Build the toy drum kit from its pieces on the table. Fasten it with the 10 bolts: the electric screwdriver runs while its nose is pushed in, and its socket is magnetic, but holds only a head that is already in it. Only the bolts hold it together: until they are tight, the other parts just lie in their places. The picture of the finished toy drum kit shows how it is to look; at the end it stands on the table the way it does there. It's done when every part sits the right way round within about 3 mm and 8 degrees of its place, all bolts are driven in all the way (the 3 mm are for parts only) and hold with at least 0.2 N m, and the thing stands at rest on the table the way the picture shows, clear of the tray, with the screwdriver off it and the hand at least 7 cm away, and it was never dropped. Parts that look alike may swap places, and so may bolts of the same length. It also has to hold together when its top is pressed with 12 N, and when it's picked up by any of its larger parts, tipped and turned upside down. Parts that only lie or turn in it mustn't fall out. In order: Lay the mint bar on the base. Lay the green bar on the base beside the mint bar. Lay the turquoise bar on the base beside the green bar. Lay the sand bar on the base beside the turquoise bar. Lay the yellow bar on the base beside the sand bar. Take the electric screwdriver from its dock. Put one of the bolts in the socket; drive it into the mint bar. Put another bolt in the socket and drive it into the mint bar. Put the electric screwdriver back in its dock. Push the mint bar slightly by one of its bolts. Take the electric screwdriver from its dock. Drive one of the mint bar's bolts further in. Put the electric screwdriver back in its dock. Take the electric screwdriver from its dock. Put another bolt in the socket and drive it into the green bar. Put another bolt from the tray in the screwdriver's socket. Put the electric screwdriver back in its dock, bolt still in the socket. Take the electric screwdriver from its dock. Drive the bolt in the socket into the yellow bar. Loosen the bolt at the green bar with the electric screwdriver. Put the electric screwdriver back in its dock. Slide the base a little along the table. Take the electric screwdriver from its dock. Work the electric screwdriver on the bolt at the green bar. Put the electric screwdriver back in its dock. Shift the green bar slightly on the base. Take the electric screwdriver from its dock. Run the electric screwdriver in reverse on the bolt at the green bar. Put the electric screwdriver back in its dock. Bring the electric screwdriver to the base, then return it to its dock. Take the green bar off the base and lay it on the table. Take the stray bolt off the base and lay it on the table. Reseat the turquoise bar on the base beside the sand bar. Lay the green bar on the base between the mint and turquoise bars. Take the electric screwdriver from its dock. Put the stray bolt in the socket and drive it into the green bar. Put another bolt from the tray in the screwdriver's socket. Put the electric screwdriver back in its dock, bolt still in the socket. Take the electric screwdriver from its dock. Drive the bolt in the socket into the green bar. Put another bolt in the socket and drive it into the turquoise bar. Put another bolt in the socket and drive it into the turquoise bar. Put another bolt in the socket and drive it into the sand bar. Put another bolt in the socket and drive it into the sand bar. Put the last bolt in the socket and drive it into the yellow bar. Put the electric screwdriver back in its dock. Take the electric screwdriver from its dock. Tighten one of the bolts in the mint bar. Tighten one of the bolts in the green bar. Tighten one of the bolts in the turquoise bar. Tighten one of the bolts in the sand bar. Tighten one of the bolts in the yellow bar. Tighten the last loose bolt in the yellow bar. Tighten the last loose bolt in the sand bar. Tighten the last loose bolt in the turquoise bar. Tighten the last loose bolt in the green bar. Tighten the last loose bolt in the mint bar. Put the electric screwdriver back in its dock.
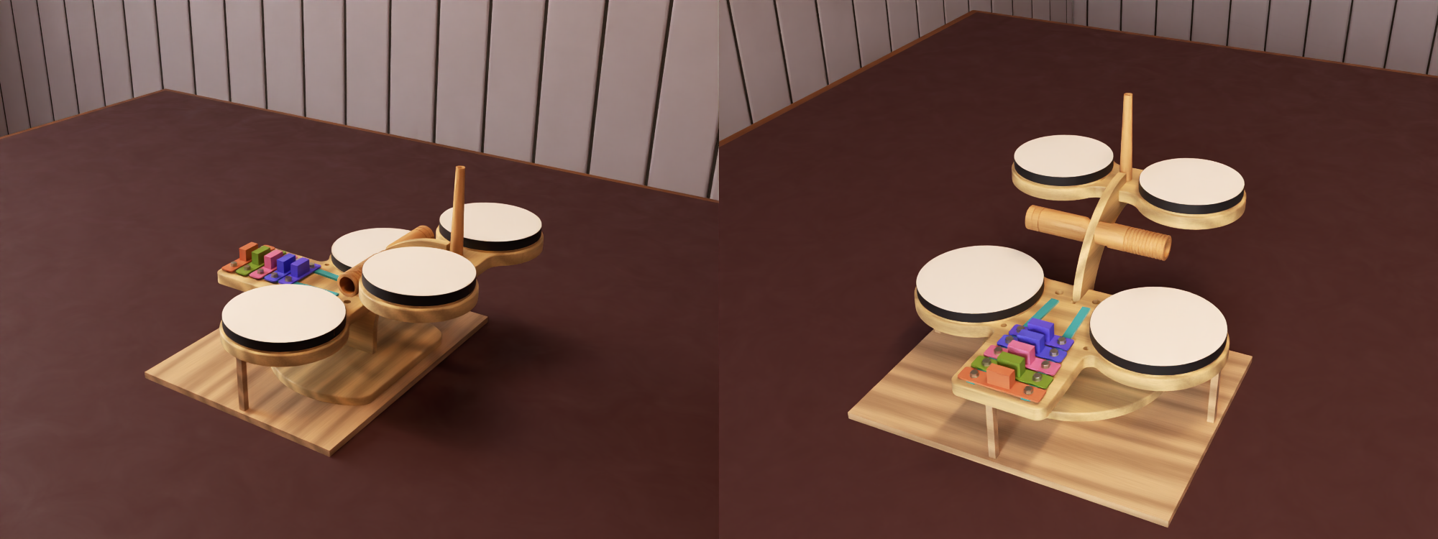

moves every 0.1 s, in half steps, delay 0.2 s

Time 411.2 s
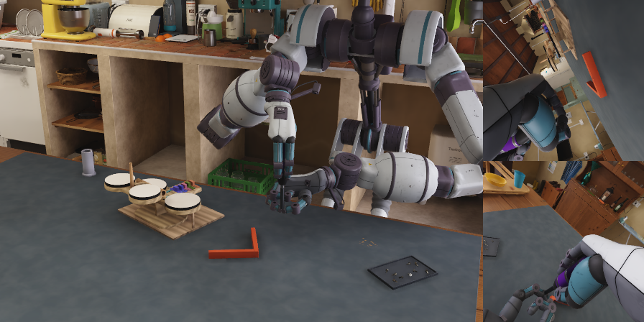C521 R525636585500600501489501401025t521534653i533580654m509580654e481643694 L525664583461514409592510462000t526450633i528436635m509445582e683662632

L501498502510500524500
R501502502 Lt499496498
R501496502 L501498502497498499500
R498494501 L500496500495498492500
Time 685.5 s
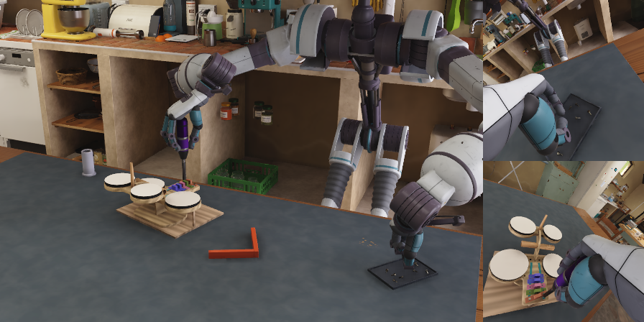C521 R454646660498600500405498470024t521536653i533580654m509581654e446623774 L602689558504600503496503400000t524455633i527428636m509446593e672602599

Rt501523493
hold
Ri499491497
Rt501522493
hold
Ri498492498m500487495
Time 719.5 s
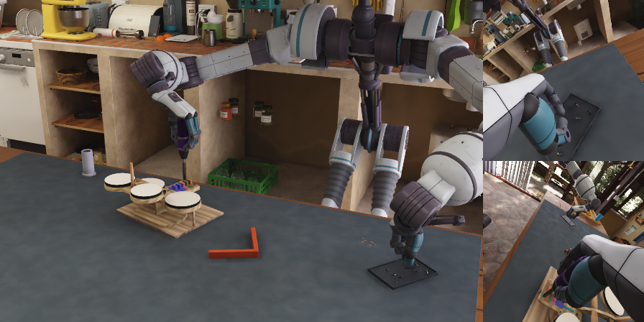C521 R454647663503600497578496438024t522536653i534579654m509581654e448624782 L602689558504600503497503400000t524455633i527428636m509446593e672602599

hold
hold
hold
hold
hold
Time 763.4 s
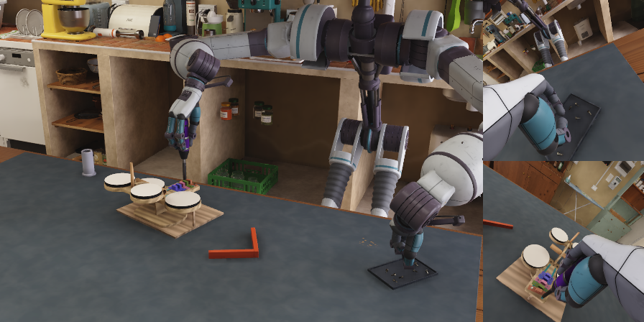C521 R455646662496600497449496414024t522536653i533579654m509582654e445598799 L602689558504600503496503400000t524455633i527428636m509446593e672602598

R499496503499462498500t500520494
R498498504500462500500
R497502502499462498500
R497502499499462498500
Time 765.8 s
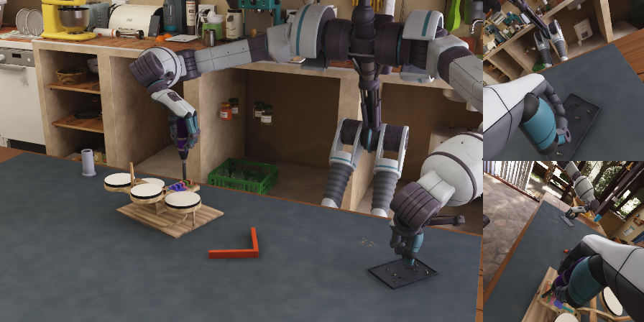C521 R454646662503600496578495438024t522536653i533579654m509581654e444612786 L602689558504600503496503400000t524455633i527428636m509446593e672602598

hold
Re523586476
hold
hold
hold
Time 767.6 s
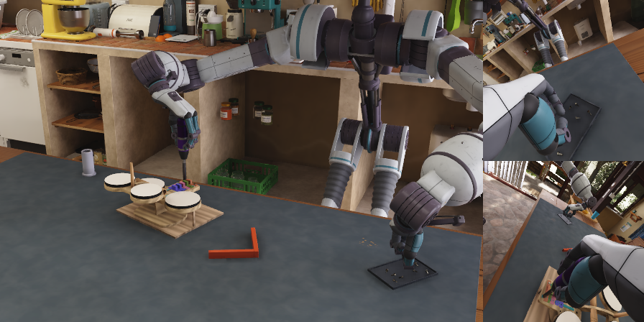C521 R454646663503600496574496433024t522536653i533579654m509581654e447621785 L602689558504600503496503400000t524455633i527428636m509446593e672602598

R504476500501538502500
R504478500500550500500
R502480499498558501500
R502486499498562501500
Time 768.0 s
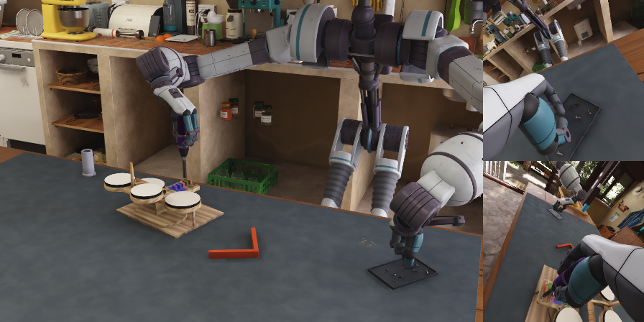C521 R454642662501600497554497416024t522536653i533579654m509581654e447615792 L602689558504600503496503400000t524455633i527428636m509446593e672602598

R502488499498564501500
R502492499498564501500t500521494
R503496501498564501500
R503498501498566501500
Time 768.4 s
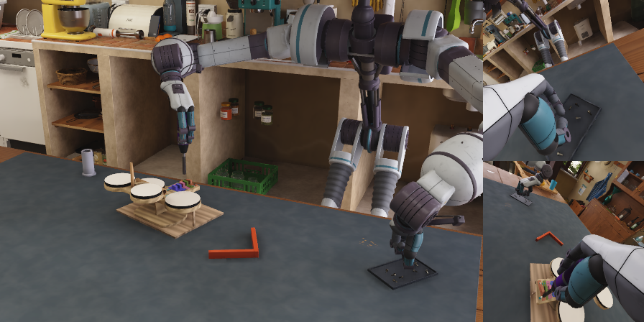C521 R454640662499600497512497401024t522536653i533579654m509581654e447603801 L602689558504600503496503400000t524455633i527428636m509446593e672602598

R502498499498566501500
R501498497498566501500
R501498497498564501500
R501498497499566503500
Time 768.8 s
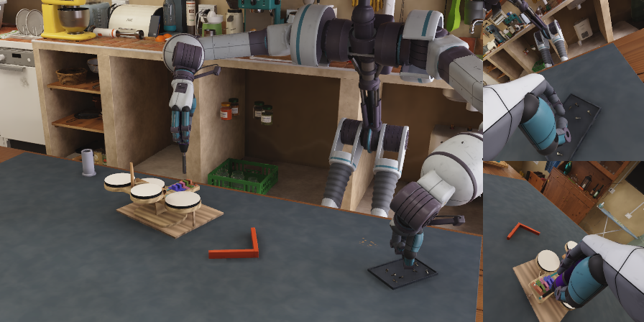C521 R455640662498600497465497406024t522536653i533579654m509581654e447604801 L602689558504600503496503400000t524455633i527428636m509446593e672602598

R502498499501566502500
R502498496501566502500
R502496496501564502500
R502496496504562502500
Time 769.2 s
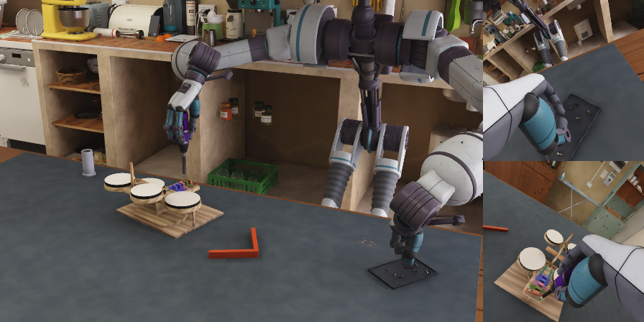C521 R455640662497600498431496428024t522536653i533579654m509581654e447619789 L602689558504600503496503400000t524455633i527428636m509446593e672602598

R501496497504556502500e501534415
R501498494503542501500e494500440
R501496497503526501500e490482464
R500498500503512501500
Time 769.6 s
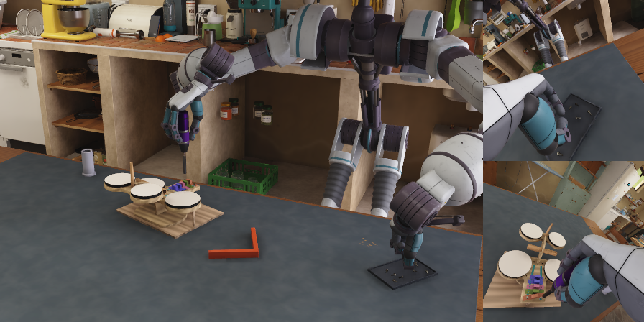C521 R455640661496600499407496463024t521536653i533579654m509581654e447626773 L602689558504600503496503400000t524455633i527428636m509446593e672601599

hold
R500498500501500502500
hold
hold
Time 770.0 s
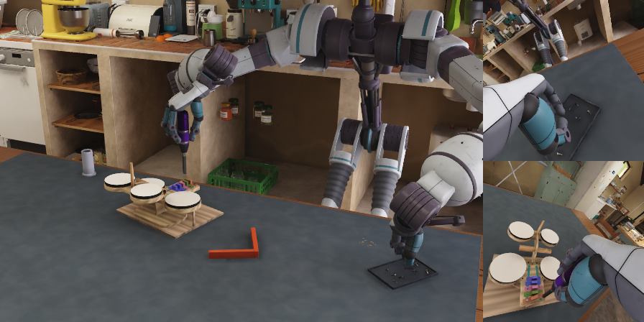C521 R455640661496600500405497470024t521536653i533579654m509581654e447625771 L602689558504600503496503400000t524455633i527428636m509446593e672601599

hold
hold
hold
hold
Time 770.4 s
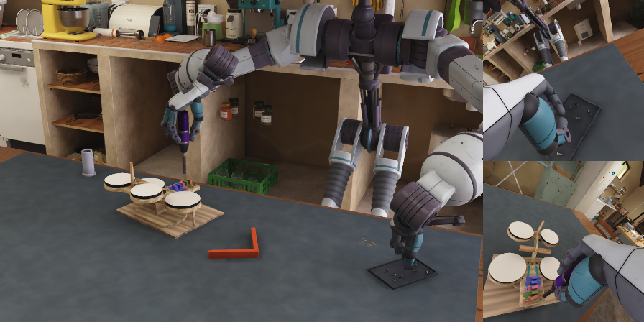C521 R455640661496600501405496470024t521536653i533579654m509581654e447625771 L602689558504600503496503400000t524455633i527428636m509446593e672601599

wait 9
R500502500e494488506
R500506500e493480511
R501512502499500498500e494480513
R501514502
R499514503
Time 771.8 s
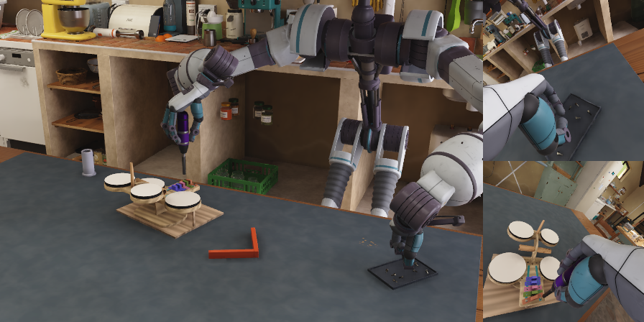C521 R455641661496600500405496470024t522536653i533579654m509581654e446622773 L602688558504600503496503400000t524455633i527428636m509446593e672601599

R499508498498500501500e499496506
R501506497
hold
hold
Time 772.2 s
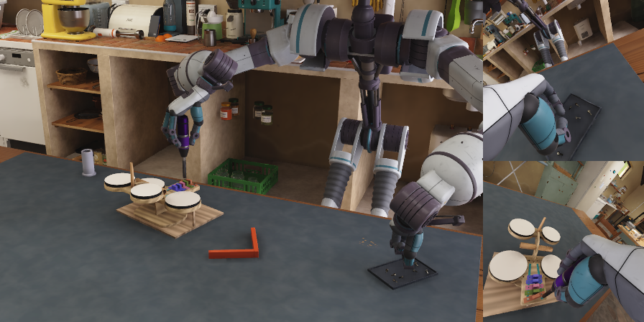C521 R455644661496600500405496470024t521536653i533579654m509581654e446622774 L602689558504600503496503400000t524455633i527428636m509446593e672602598

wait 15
R500500500
hold
R501500502
R501500502
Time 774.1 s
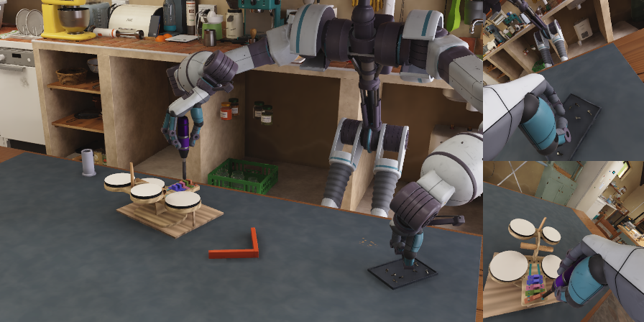C521 R455644661496600500405496470024t521536653i533579654m509581654e446622774 L602689558504600503496503400000t524455633i527428636m509446593e672602598

R500500500
R500500500
R500500500
hold
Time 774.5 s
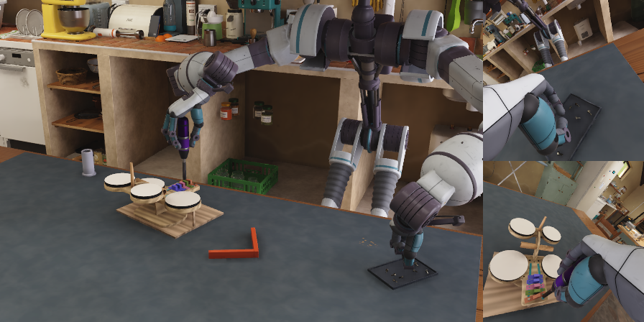C521 R455645661496600500405496470024t521536653i533579654m509581654e446622774 L602689558504600503496503400000t524455633i527428636m509446593e672602599

R500502500500490500500
R501500502500474500500
R501500502500464500500
R500500504500462500500
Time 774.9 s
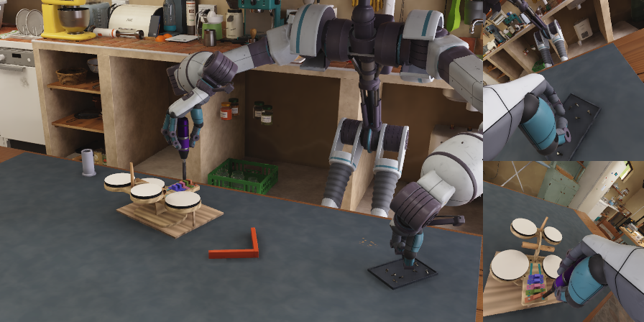C521 R455645661496600500407496463024t522536653i533579654m509581654e445620777 L602689558504600503496503400000t524455633i527428636m509446593e672602599

R500500504499462498500
R499500503499462498500
R499500503499462498500i499492498m500487495
R498500501500462500500
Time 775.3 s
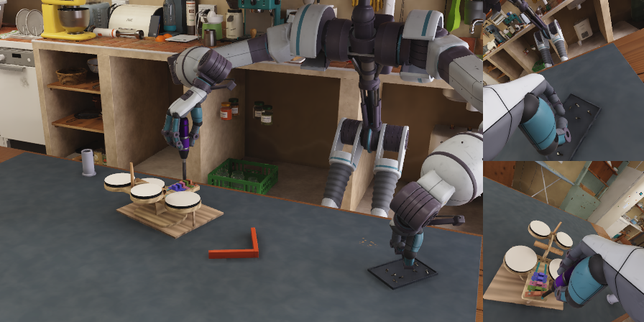C521 R455645661496600499421496439024t521536653i533579654m509581654e445611788 L602689558504600503496503400000t524455633i527428636m509446593e672602599

R500500500499462498500
R500500500499464498500
R501500502497464499500
R501500502497462499500i498493498
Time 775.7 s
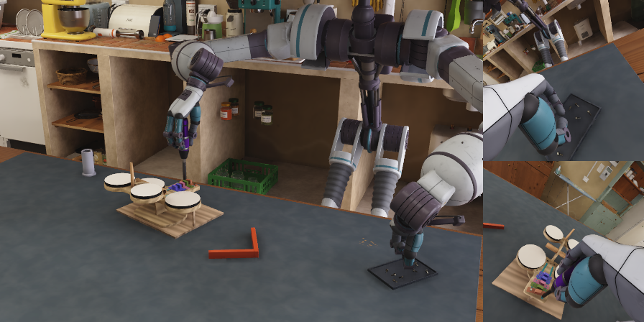C521 R455645661497600499440497420024t521536653i534579654m509581654e445602796 L602689558504600503496503400000t524455633i527428636m509446593e672602599

R500500504499462498500t500520494
R498500504499462498500m500488495
R498500504499462498500
R497498502500462500500t501521494
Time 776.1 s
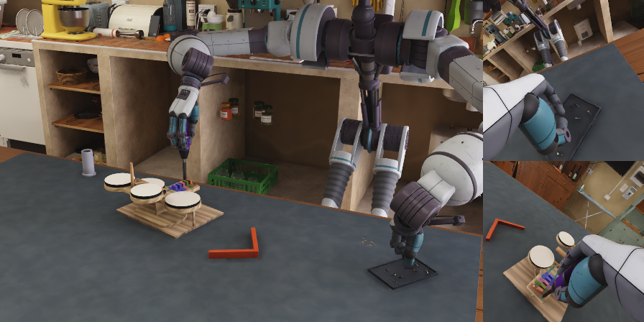C521 R455645662498600497464497407024t521535653i533579654m509581654e445593801 L602689558504600503496503400000t524455633i527428636m509446593e672602599

R498500501500462500500m499487495
R497500499499464498500
R497500499499464498500
R498500501499462498500
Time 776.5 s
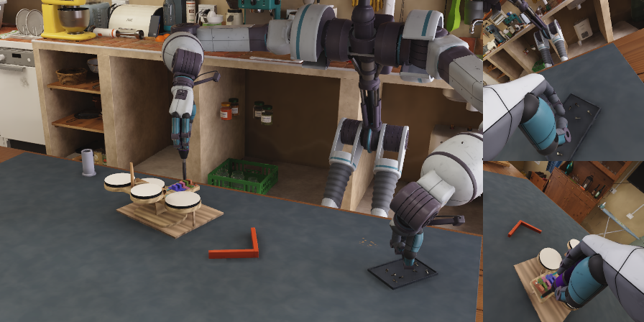C521 R455645662498600497490497401024t521536653i533579654m509581654e446589803 L602689558504600503496503400000t524455633i527428636m509446593e672602599

R500500500500462500500
R500500500500464500500
R498500501500464500500
R498500501502464499500
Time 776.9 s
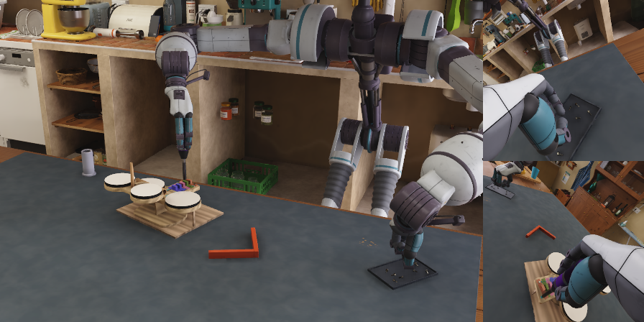C521 R454645662499600496517496401024t521536653i533579654m509581654e445591802 L602689558504600503496503400000t524455633i527428636m509446593e672602599

R498500501502462499500
R498500501500462500500
R498500501500464500500
R500500500502464499500
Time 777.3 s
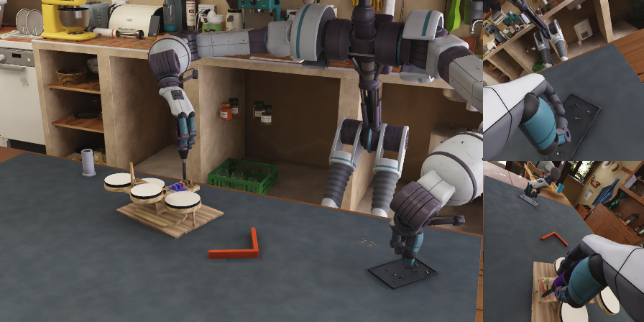C521 R454645662500600496543496410024t521536653i533579654m509581654e445598799 L602689558504600503496503400000t524455633i527428636m509446593e672602599

R500500500502464499500
R497502499500462500500
R497500499500462500500
R499500498503464501500
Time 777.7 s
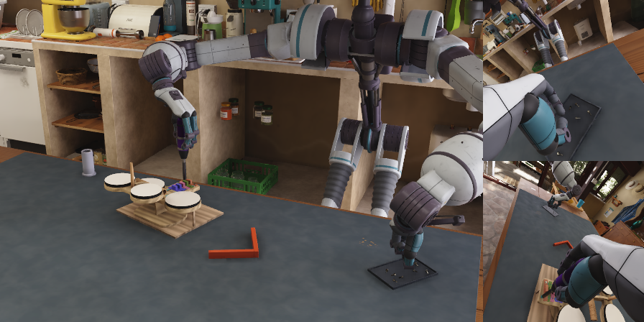C521 R454645662502600496565496424024t521536653i533579654m509581654e445606792 L602689558504600503496503400000t524455633i527428636m509446593e672602598

R500500500503474501500
R500502500
hold
hold
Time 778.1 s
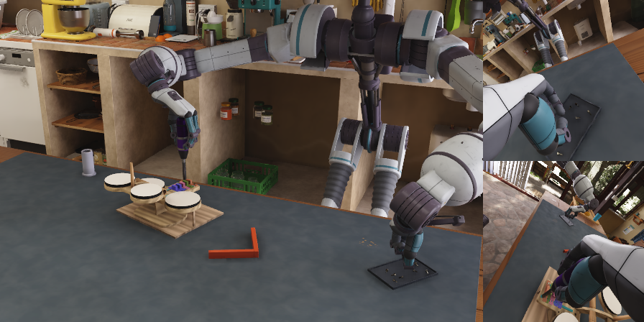C521 R454645662502600496578496438024t521536653i533579654m509581654e444612786 L602689558504600503496503400000t524455633i527428636m509446593e672602598

hold
hold
hold
hold
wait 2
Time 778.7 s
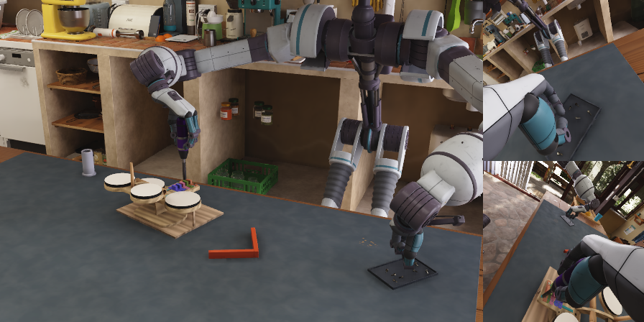C521 R454645662502600497578496437024t521536653i533579654m509581654e444612785 L602689558504600503496503400000t524455633i527428636m509446593e672602598

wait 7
R500500500500504500500
R500500500500508500500
R500498500500510500500
R502494499500508500500
R502492499500508500500
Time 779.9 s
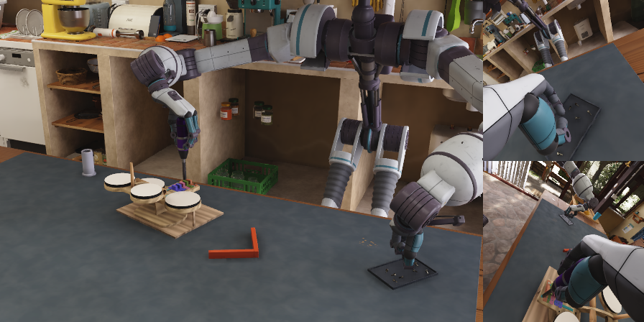C521 R454645662502600497575496435024t521536653i533579654m509581654e444611787 L602689558504600503496503400000t524455633i527428636m509446593e672602598

R502486499500520500500
R502480499500532500500
R501478502498546501500
R504480502498554501500
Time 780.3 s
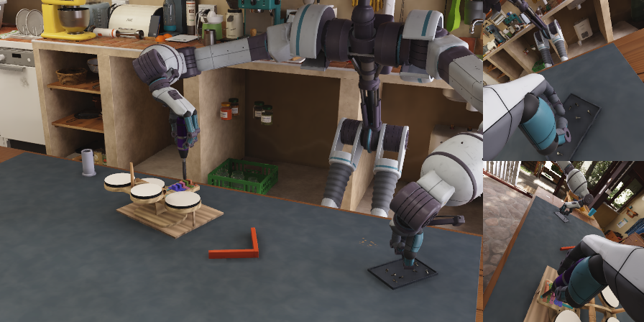C521 R454644662502600497567497426024t521536653i533579654m509581654e444607790 L602689558504600503496503400000t524455633i527428636m509446593e672602598

R504484502498562501500
R504486500498566501500
R503490498498564501500
R503494498498562501500
